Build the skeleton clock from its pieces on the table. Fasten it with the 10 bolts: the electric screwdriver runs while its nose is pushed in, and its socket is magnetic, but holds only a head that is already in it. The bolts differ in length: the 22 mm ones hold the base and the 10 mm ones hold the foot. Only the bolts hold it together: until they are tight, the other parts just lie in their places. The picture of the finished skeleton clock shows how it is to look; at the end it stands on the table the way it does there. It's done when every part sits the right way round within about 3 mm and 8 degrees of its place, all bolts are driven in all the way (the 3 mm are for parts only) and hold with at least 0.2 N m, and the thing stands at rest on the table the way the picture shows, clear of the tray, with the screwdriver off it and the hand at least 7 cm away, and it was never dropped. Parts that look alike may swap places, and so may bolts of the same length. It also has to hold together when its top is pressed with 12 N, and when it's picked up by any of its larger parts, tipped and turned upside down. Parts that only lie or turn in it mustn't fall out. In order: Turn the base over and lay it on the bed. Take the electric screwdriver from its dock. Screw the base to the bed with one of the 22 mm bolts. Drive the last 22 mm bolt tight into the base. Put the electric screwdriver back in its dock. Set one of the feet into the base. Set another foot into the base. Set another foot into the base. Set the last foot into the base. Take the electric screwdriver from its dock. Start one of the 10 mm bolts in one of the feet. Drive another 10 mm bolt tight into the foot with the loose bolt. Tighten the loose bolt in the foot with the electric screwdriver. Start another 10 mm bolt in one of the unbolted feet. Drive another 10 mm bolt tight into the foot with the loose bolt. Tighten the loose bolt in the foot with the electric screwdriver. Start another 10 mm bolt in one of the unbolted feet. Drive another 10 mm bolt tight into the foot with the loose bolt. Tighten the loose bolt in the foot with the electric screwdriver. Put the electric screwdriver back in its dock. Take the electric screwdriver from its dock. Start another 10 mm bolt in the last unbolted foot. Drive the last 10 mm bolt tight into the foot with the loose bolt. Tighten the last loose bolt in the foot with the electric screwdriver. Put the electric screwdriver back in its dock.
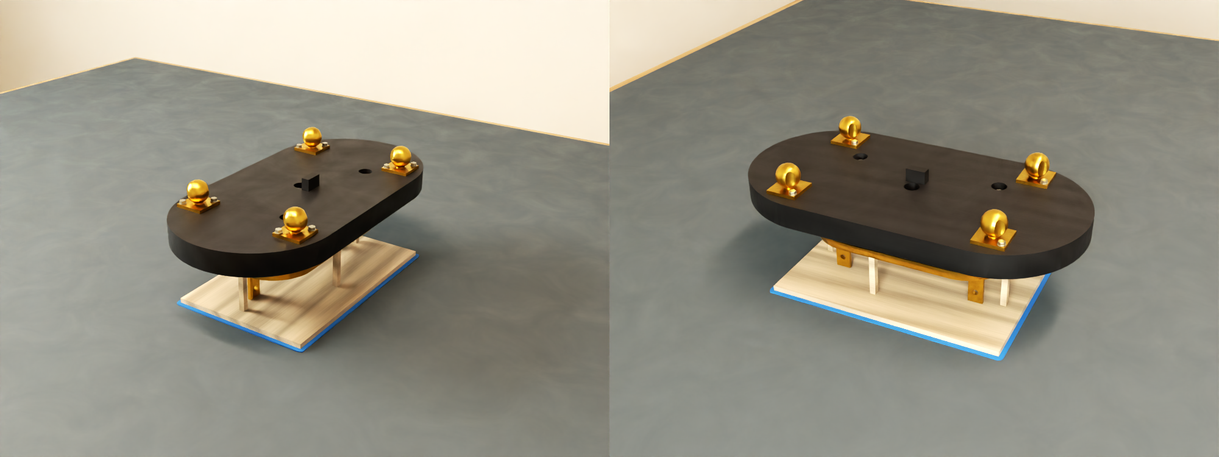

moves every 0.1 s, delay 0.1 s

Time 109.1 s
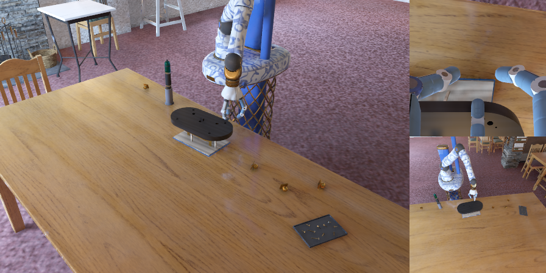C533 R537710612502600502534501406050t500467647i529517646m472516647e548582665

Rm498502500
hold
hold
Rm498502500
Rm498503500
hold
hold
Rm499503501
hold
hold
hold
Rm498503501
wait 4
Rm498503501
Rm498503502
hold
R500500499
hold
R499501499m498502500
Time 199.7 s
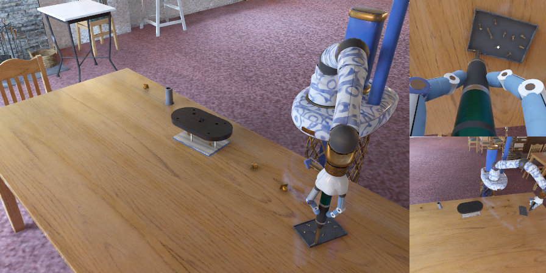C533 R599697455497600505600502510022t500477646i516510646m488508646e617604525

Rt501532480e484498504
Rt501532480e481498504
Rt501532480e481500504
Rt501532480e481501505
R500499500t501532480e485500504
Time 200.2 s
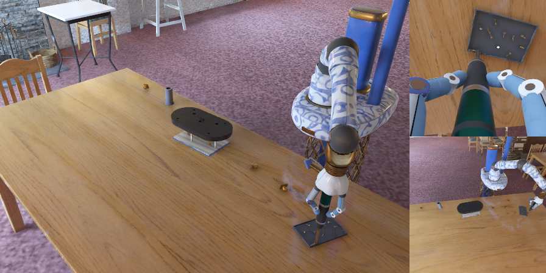C533 R599697455497600505600503509022t500477645i516510646m488508646e609604527

R500496500499499501500t501532480
R503493502497497503500t501532480
R509491506495495506500t501532480
R515492511493493509500t501532480i467473467
R519495515492491513500t501532480
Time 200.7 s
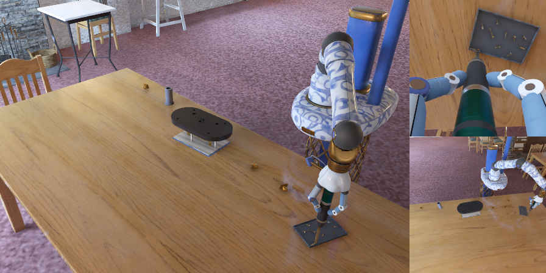C533 R601696456492600501599507514022t500477645i516510646m488508646e607598530

R522499518491489516500t501532480
R522503518491488517500t501532480m526483481
R522506518491488518500t501532480
R522509517492488519500t501532480
R522511516493489519500t501532480
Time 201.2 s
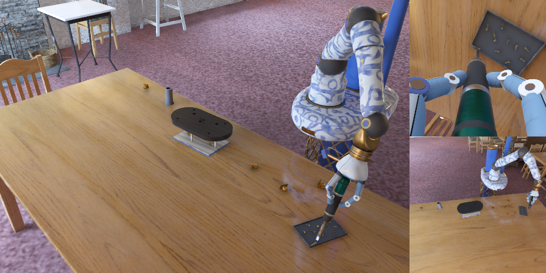C533 R611699465466592480587539530022t500477645i516510646m488508646e628583537

R521513515494490520500t501532480
R519514515494490521500t501532480
R518514513494491522500t501532480i467473468
R517515512494492522500t501532480e586554521
R515518511494492523500t501532480
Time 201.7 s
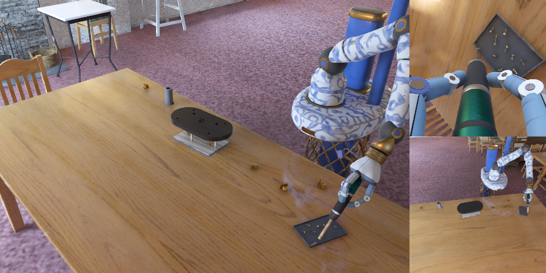C533 R619708474442571461560570539022t500477645i516510646m488508646e669592541

R513519510494492524500t501532480i467472467
R511520509495493524500t501531480
R510520507496494522500t501531480
R509520506497495518500t501531480
R506518504498497514500t501531481i468472468
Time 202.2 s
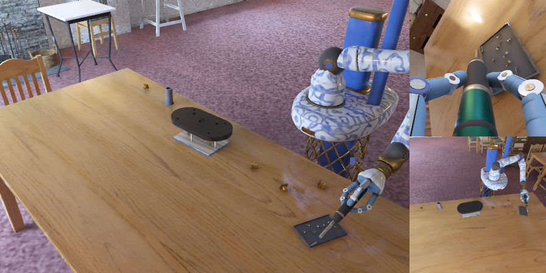C533 R623719478425539447520590538022t500477645i516510646m488508646e698625552

R503512502499499508500t501531481
R501507501499499503500t501531481
Rt501531481
Rt501531481
Rt501531481
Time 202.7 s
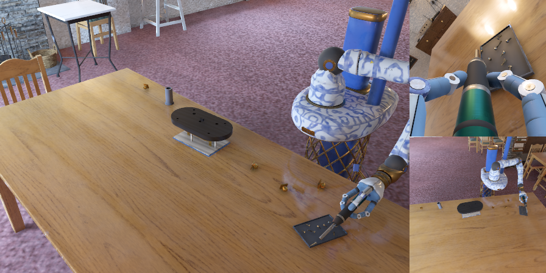C533 R624725479422527444506593536022t500477645i516510646m488508646e701636554

Rt501531481m526484481
Rt501531481
R500499501500500501500t501531481
Rt501531481
Rt501531481
Rt501531481
Rt501531481
Rt501531481
Rt501531481
Rt501531481
Rt501531481
Rt501531481
Rt501531481
Rt501531481
Rt501531481
Rt501531481
Rt501531481
Rt501531481
Rt501531481m525484481
Rt501531481
Rt501531481
R499501501t501531481
R498503502t501531481
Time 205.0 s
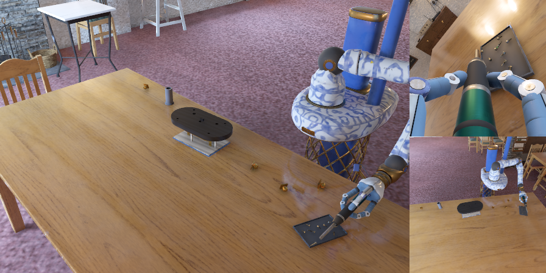C533 R624725479422527444505593537022t500477645i516510646m488508646e701636554

R498506502t501531481
R499509502500501500500t501531481
R498508499t501531481
R498504496t501531481
R497501496t501531481
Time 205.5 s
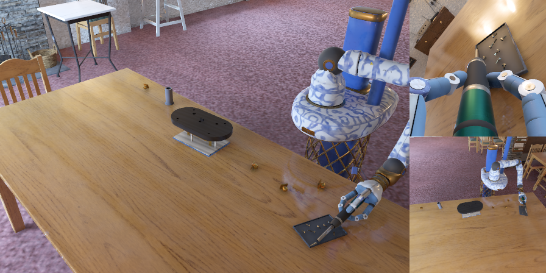C533 R623728480421527444506593536022t500477645i516510646m488508646e700639552

R496500497t501531481
R496500497501499500500t501531481
R497500498t501531481
R497500499507497505500t501531481m525484482
R496500499516493512500t501531481
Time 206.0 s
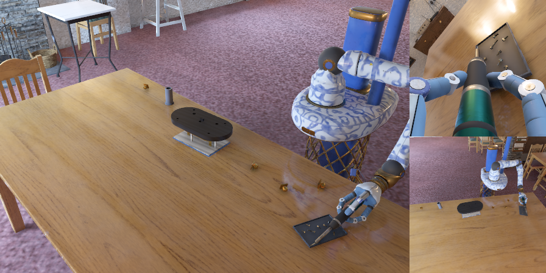C533 R622729479421527445505593537022t500477645i516510646m488508646e699640551

R496500499523490518500t501531481
R497500500527488521500t501531481
R497500500529488522500t501531481
R496500499529488522500t501531481
R496499499529487522500t501531481i469471468
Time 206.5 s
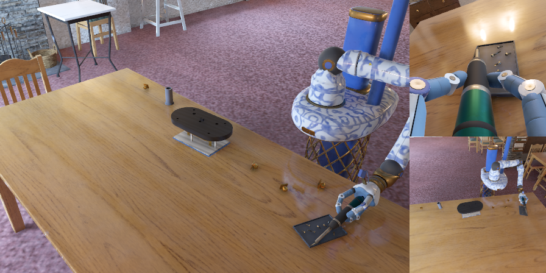C533 R619727481422526442469564570022t500477645i516511646m488508646e697638548

R496498500529487522500t501531481m525485482
R496498500529488522500t501531481e499498498
R496498500528488522500t501531481
R496498500525489520500t501531481
R496499499520491516500t501531481
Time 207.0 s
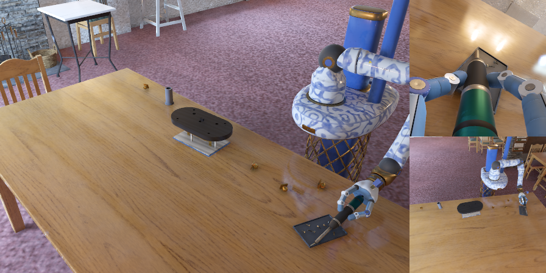C533 R617722481425527440438501578022t500477645i515510645m487508646e696635547

R496499499512495509500t501531481
R497499499504498504500t501531481
Rt501531481
Rt501531481i469471467
R497499499500500500500t501531481
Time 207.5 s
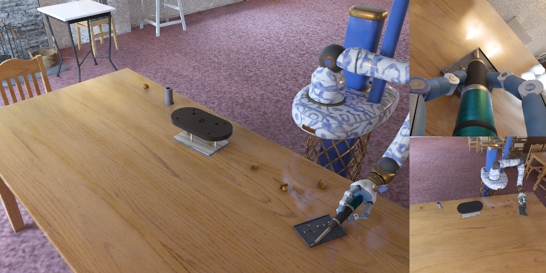C533 R616721481426527438433477570022t500477645i515510645m487507646e695634546

Rt501531481i469471468
Rt501531481
Rt501531481
Rt501531481
R498499499t501531481
R500498500t501531481
R501497503t501531481
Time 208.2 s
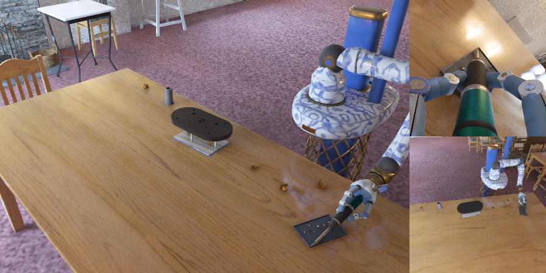C533 R616721481426528438433477570022t500477645i515510645m487507646e695634546

R502495506t501531481i469471467
R504493509t501531481m525486482
R504492510t501531481i469471468
R502493507t501531481
Rt501531481
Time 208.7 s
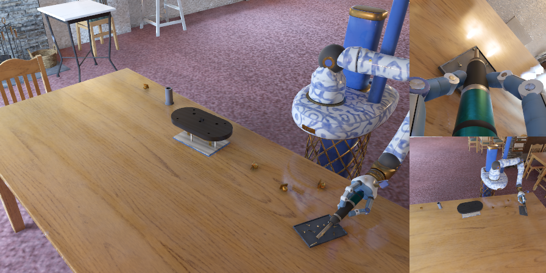C533 R618718485426528438433477570022t500477645i516510645m488507646e697631549

R500498501t501531481
Rt501531481
Rt501531481
Rt501531481
Rt501531481
Rt501531481
Rt501531481
Rt501531481
Rt501531481
Rt501531481
Rt501531481
Rt501531481
Rt501531481
Rt501531481
Rt501531481
Rt501531481
Rt501531481
Rt501531481
Rt501531481
Rt501531481
Rt501531481i469470468
Rt501531481
Rt501531481i470470468
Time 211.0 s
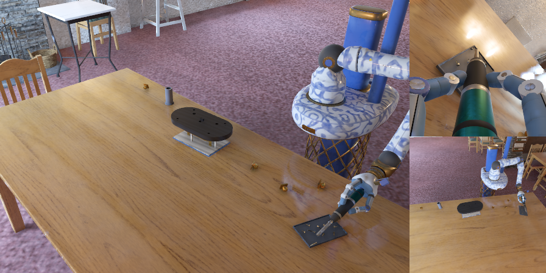C533 R618717485426527438433477570022t500477645i516510645m488507646e697630549

Rt501531481
Rt501531481
Rt501532481i469471468m524486483
Rt501532481
Rt501532481
R500500500t501532481
R500501499t501532481
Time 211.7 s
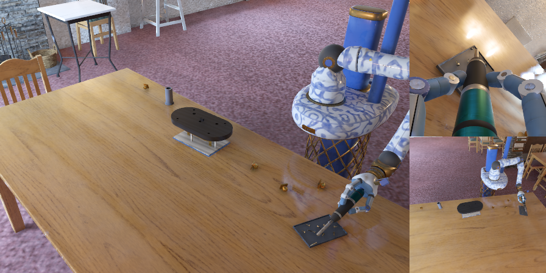C533 R618717485426527438433477570022t500477645i516510645m488507646e697630549

R501503497t501532481
R502506495t501532481
R501508494t501532481
R500506494t501532481
R499503494t501532481
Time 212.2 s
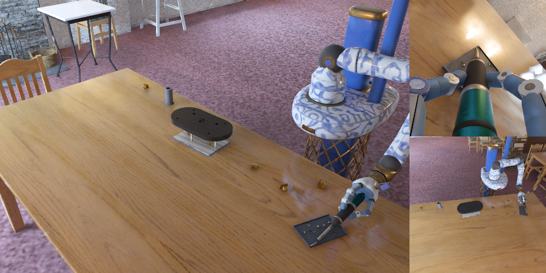C533 R618721483426527439433476570022t500477645i516510645m488507646e696633547

R498501495t501532481
R496500497t501531481
R496499497t501531481
R498499498498501498500t501531481
R498500498491504492500t501531481
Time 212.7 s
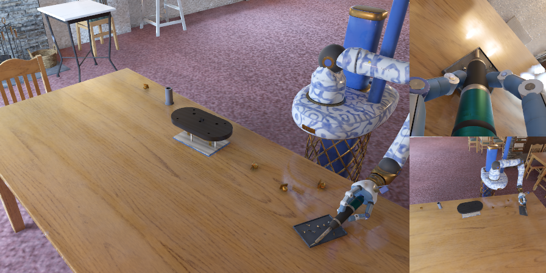C533 R617721481425527439434477571022t500477645i516510645m488508646e695634546

R498501498482506486500t501531481
R498501498476509482500t501531481
R499501498473511479500t501531481e504507504
R499501497471511477500t501531481
R499500498471511477500t501531481
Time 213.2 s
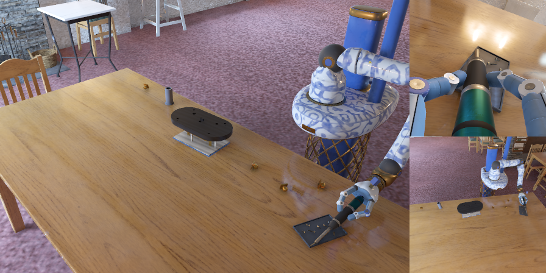C533 R617724481424526441447526580022t500477645i516510645m488508646e696636547

R499500498471512477500t501531481m523485483
R499500498471512477500t501531481
R498500499472511478500t501531481
R497499499472511478500t501531481e505507507
R497498498476510481500t501531481
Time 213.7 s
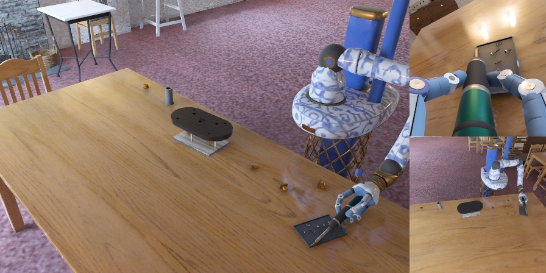C533 R620728480422526443486581557022t500477645i516510645m488508646e698638549

R498499498482508485500t501531481
R498499499490505491500t501531481
Rt501531481
R498500499499500500500t501531481
Rt501531481
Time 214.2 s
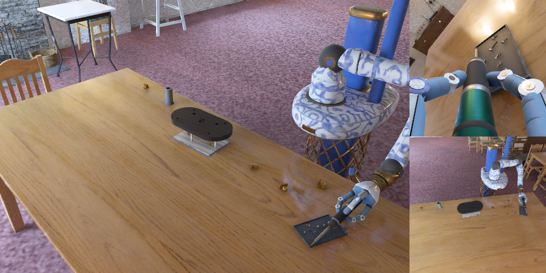C533 R621728479421527445506593537022t500477645i516510645m488508646e699639551

Rt501531481
Rt501531481
Rt501531481
Rt501531481
Rt501531481
Rt501531481
R498500500t501531481
R500499501t501531481
R502498503t501531481
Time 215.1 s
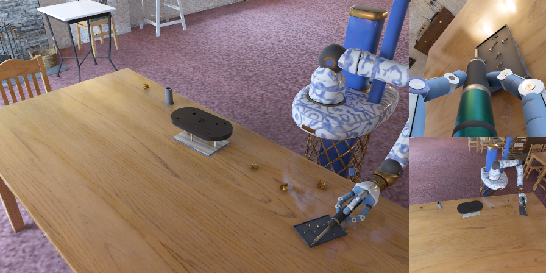C533 R621728479421527444506593537022t500477645i516510645m488508646e699640551

R504496504t501531481
R506493503t501531481
R507492501t501531481m522485483
R505492499t501531481
R503493497t501531481
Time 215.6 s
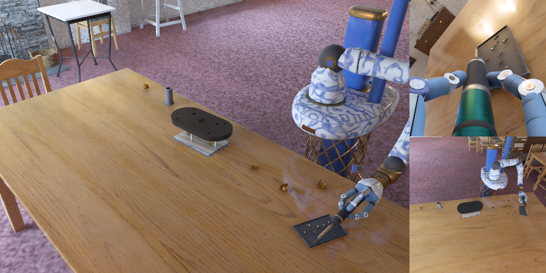C533 R624726480421527444506593537022t500477645i516510645m488508646e700637553

R501495498t501531481
Rt501531481
R500499500500500500500t501531481
Rt501531481
Rt502531481
Rt502531481
Rt502531482m522485484
